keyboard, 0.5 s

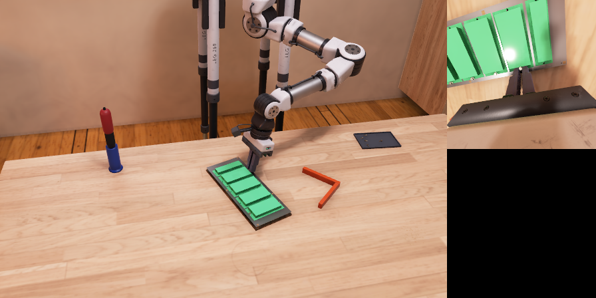R 96 861 1073, -18 98 -12, -49 1 87, 6. Base. Camera 894, 0 59 81, 100 0 0

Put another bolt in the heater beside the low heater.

> a1 f1 w1 x6
